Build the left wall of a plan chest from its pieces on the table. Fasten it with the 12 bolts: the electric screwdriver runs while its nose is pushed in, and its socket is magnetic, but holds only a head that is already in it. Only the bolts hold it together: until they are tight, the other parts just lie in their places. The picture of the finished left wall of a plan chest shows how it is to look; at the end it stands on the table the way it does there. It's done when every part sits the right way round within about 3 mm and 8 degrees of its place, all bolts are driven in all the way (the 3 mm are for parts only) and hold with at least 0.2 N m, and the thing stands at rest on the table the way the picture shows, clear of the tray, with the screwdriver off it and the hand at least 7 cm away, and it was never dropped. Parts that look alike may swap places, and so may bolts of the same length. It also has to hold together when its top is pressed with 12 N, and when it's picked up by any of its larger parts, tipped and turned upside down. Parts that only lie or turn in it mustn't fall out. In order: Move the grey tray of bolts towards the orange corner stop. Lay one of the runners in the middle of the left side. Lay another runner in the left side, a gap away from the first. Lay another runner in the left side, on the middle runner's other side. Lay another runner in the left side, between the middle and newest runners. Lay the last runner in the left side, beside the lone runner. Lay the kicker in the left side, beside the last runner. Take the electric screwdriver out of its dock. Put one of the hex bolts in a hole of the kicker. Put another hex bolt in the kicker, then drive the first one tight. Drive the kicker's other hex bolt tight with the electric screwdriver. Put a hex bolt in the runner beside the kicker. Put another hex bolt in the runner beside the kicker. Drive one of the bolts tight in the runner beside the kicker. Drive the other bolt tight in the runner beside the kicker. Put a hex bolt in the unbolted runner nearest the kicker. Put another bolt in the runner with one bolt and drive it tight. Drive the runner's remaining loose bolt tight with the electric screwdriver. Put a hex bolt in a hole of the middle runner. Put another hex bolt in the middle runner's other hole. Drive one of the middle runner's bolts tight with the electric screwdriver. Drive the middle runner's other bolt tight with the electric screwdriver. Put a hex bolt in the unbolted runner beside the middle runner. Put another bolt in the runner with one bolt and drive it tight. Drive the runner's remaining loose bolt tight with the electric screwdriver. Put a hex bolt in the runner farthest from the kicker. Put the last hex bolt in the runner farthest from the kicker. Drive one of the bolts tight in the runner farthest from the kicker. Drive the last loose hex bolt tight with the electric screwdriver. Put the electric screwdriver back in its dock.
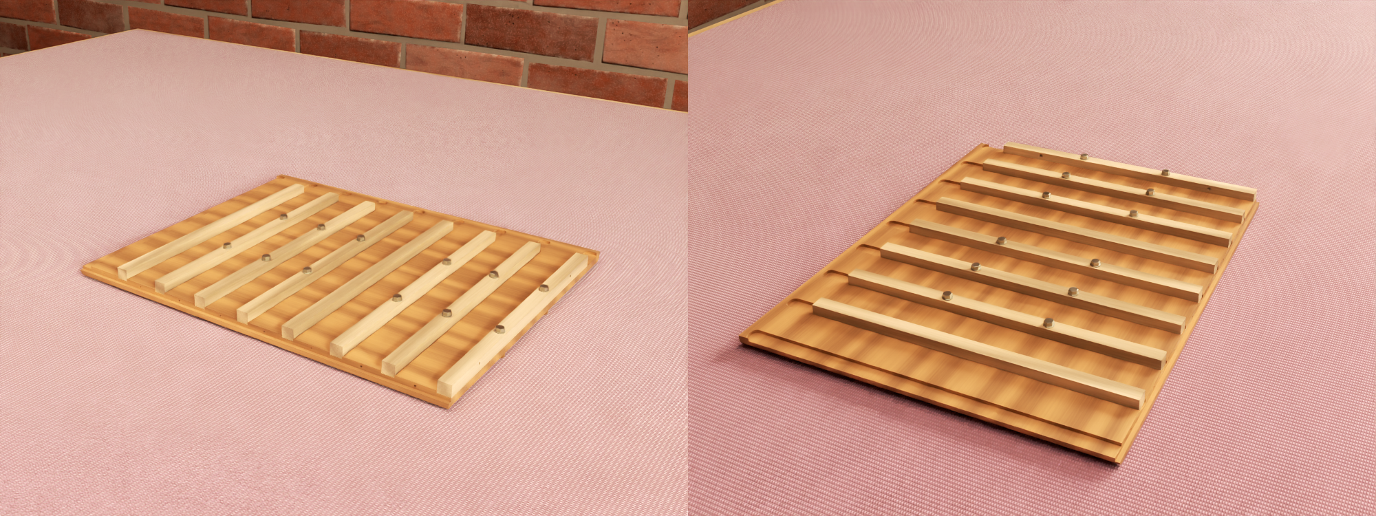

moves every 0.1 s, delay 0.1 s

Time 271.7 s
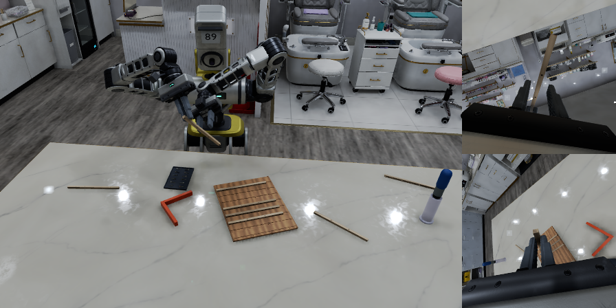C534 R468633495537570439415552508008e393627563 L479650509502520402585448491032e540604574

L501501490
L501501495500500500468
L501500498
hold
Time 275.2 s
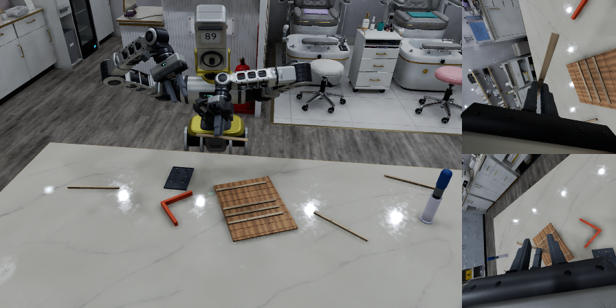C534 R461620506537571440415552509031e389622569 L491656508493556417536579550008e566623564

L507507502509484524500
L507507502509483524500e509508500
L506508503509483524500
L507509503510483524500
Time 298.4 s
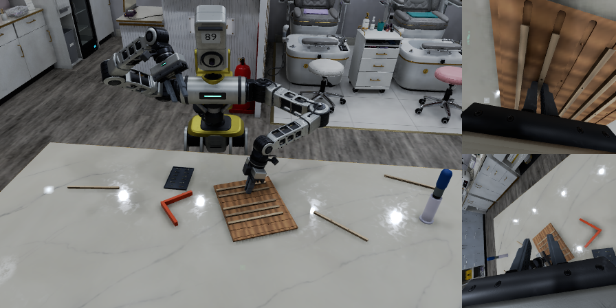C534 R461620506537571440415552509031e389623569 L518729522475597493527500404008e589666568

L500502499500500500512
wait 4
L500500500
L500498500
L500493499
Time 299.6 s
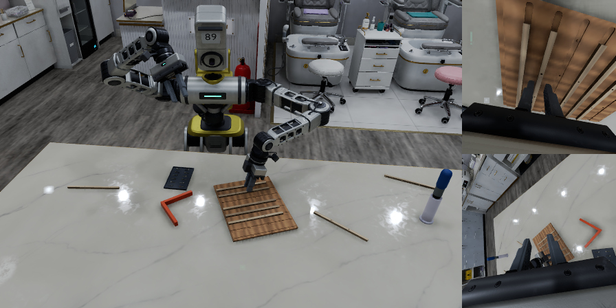C534 R461620506537571440415552509031e389623569 L518724522475597493527500404020e590664568

L500486500
L500491500
L500496500
hold
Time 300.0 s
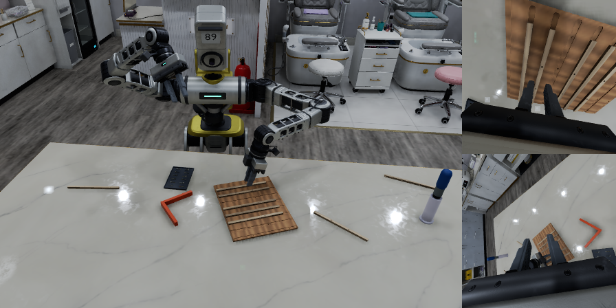C534 R461620506537571440415552509031e389622569 L518717522475597493527500404020e590662568

hold
L500500500
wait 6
R501500500500499500500 L501500500 B498500504
R505500499 L504500501500499500500 B495500512
R511500499499498500500 L509500504500498500500 B492500520
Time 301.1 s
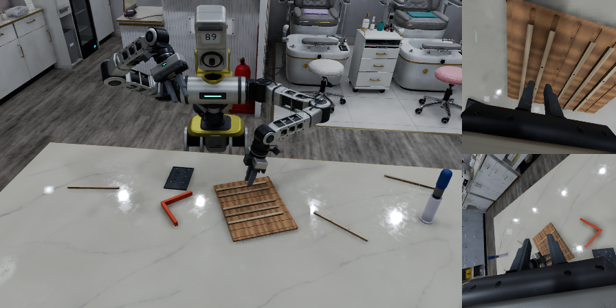C534 R463620507538571441415552507031e391622568 L520717523475597493529500404020e591662571

R515500499499497500500 L513500505500497500500 B489500528
R515500499500496500500 L514500505500496500500 B486499536
R516500500500496500500 L513500506500496500500 B483499544
R516500500500497500500 L512500507500497500500 B480499550
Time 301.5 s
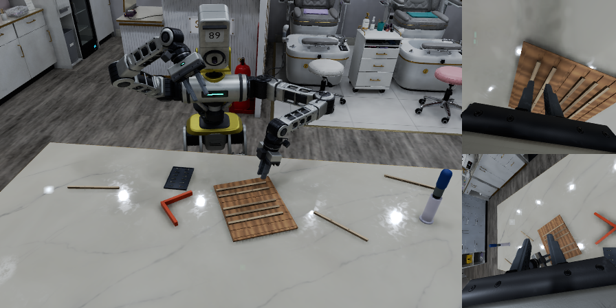C534 R483620512547571447415552493031e402622563 L537718537477597489544500410020e600662594

R516500501500497500500 L512500507500497500500 B478499556
R514499502500497500500 L511500507500497500500 B476499562
R512499502500497500500 L510500507500497500500 B473499568
R511500503500497500500 L509500507500497500500 B471498572
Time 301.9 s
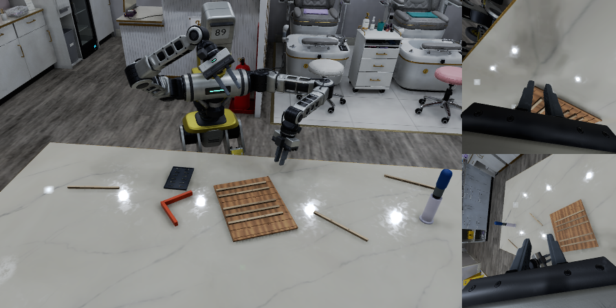C534 R507620524557571458418552476031e415622560 L555718559480597484561500421020e606662622

R510500504 L506499507500498500500 B470498575
R507500502500498499500 L505499505 B470497578
R506500502 L504500504500499500500 B469497581
R505500503500499500500 L503500504500498500500 B468498582
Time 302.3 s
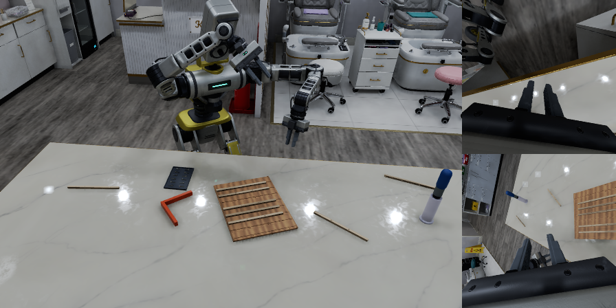C534 R537620552567571477429552453031e440622561 L572718600485597479581500442020e601662680

R503499503 L502500504 B468498582
B468498581
L499500499 B469497579
R498500498 L499500498 B470497577
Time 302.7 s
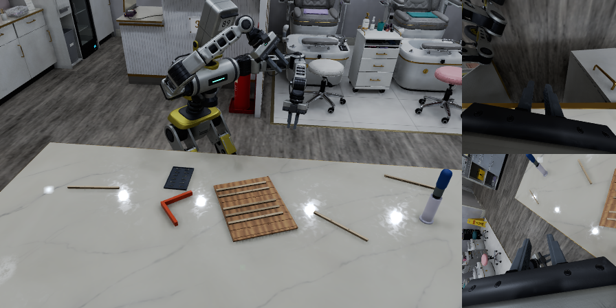C534 R553620579570571492441552438031e455621566 L576718634490597476593500462020e589662714

R497500497 L499500497500501500500 B471498575
R496500496500501500500 L499500496 B472499571
R496500495500502500500 L499500494501502500500 B474499566
R495500492500502500500 L498500491501502500500 B476498560
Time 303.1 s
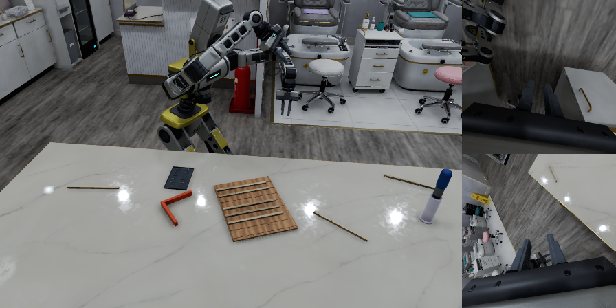C534 R561620611570571509457552426031e471621576 L570718670496597474599500484020e561662754

R494501490500502500500 L499500489500502500500 B479499554
R494500490500502499500 L499500489500502500500e505496490 B482499548
R494500489500503500500 L499500489500503500500 B484499541
R494501487500503500500 L499500487500503500500 B487500533
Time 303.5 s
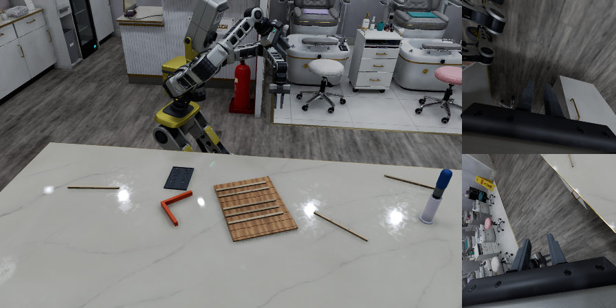C534 R561620626569570516465552422031e475622579 L564717685499597474600500495020e547662767

R493500486500503500500 L500500487500503500500 B490500525
R494500487500503500500 L501500486500504500500 B493500518
R493500485500504500500 L500500485500504500500 B496500510
R493500485500504500500 L500500485500503500500 B501500503
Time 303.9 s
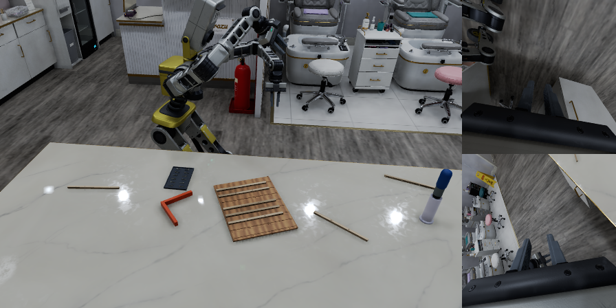C534 R558620629569570517466552421031e475622580 L560717688499597474600500496020e539661771

R494500487500503500500 L500500487500503500500 B508500499
R496501491500502500500 L500500490 B517500499
R498501495 L501501495500501500500 B526500500
L501501498 B534500500
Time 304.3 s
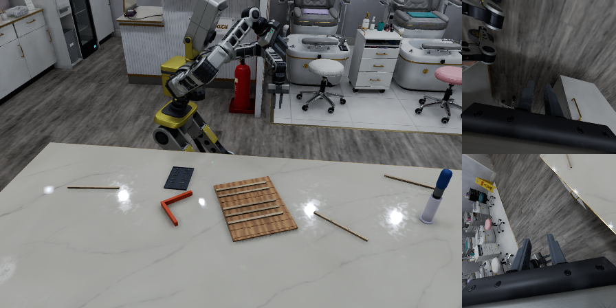C534 R561620622570570514464552423031e479623575 L566717681498597474600500493020e547661764

B541500499
B548500499
B554500499
B560500500
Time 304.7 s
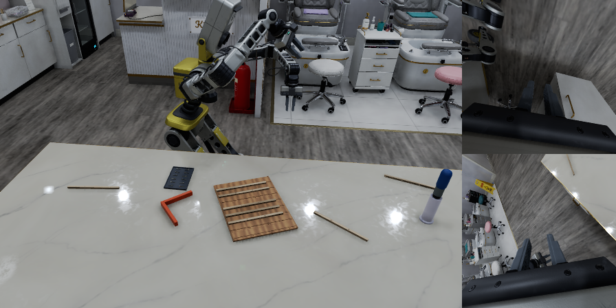C534 R581620615570570514464552423031e498623568 L586717674498597474600500493020e567661757

B564500500
B566500499
R500500499 B568500499
L500500499 B569500499
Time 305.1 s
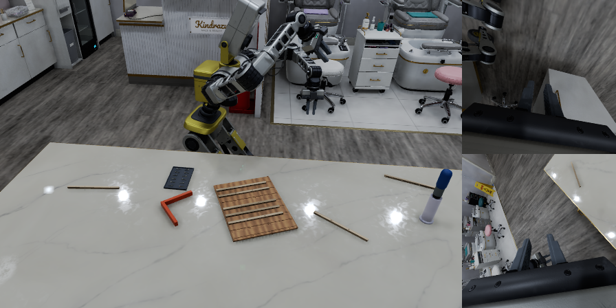C534 R608620604570570514463552423031e525623558 L613717664498597474600500492020e594661747

B569500499
B567500499
B565500499
B561500499
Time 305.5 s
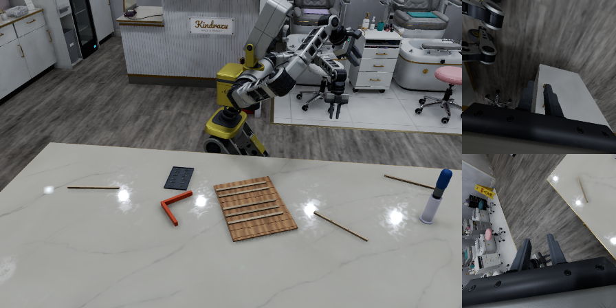C534 R636620594570570514463552423031e553623547 L641717653498597474600500492020e623661736

B556500499
B551500499
B545500499
B537500500
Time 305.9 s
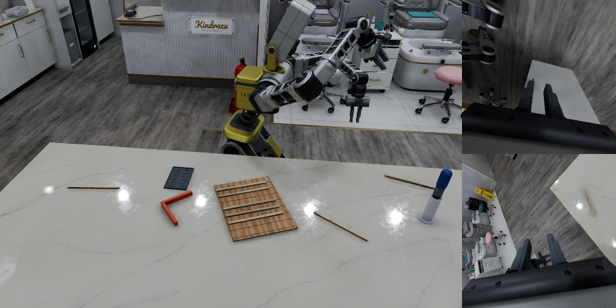C534 R657620585570570514463552423031e574623539 L663718644498597474600500492020e644662728

R500500501 L500500501 B529500500
L499499502 B521500500
B512500500
B504500499
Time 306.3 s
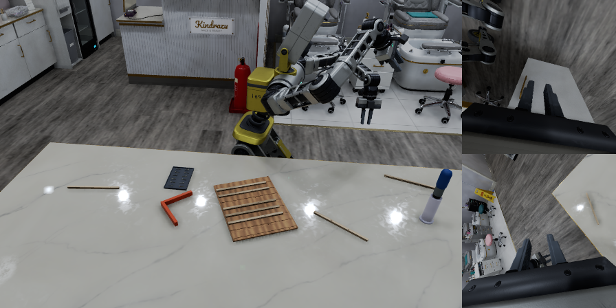C534 R667620582570571514463552423031e583623536 L672718641498597474600500492020e653662725

R497499499500501500500 L499499498 B501500495
R496499495 L499500494500501500500 B501500487
R495500490500502500500 L500500490500503500500 B503500479
R493500488500503500500 L499500487500503500500 B505500472
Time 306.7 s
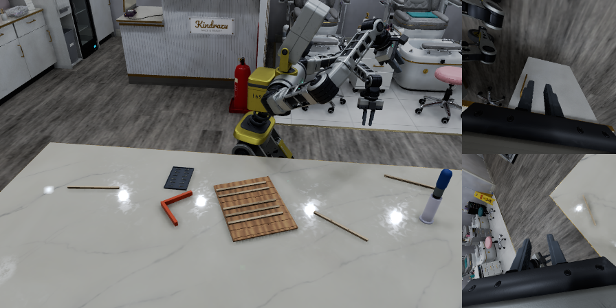C534 R663620576570570510459552425031e578623534 L672717635496597474599500486020e658662719

R492500488500504500500 L499500486500503500500 B506499465
R492500488500504500500 L499501487500503500500 B507499457
R491500488500503500500 L497500487500504500500 B508500450
R491500490500503500500e489499497 L497500488500504500500 B509500445
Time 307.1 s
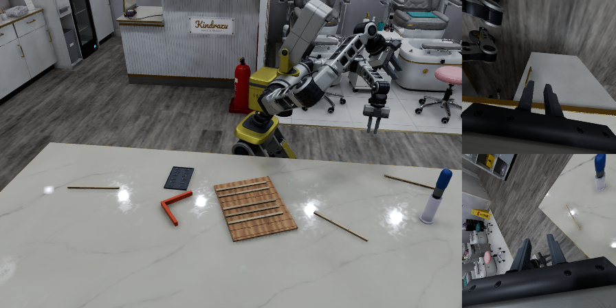C534 R652620556571570497446552434031e563624528 L671717613492597475595500469020e670662698

R491500491500503500500 L498500490500503500500 B509500439
R491499492500502500500 L496500490500502500500 B510499434
R491500493500502500500 L495500490500502499500 B511499430
R492500494500502500500 L496500492500502499500 B511499426
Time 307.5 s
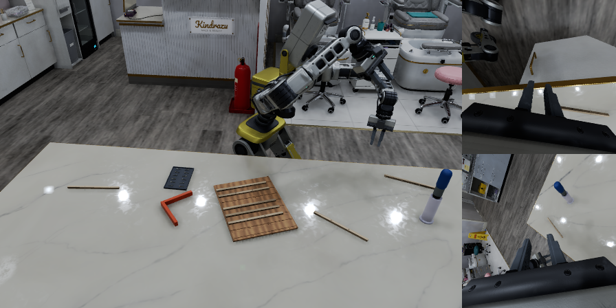C534 R632620534569570481432552448031e540624527 L664717584486597478585500447020e682662667

R493500495500502501500 L497500494500502500500 B511499423
R493500497500502500500 L496500495 B512499420
R495500498 L497500496500501500500 B513499419
R496500499500501500500 L498500497500501500500 B513499418
